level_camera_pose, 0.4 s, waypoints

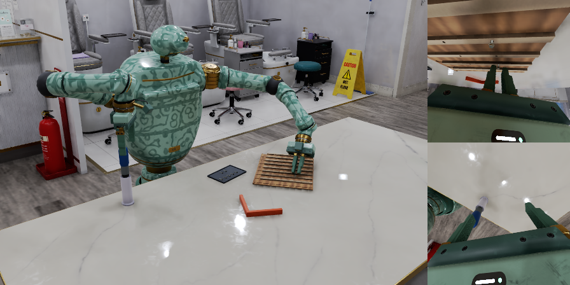R -289 534 1302, 0 100 0, -7 0 -100, 110. L 342 775 1595, -27 74 -61, 87 -8 -48, 13. Base. Camera 816, 0 38 93, 100 0 0
R428634576500600500493500400110 L585694649473574439587492452013 B500500500

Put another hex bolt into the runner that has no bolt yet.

R428634575499600500492500400110 L581691650471579446566475429013
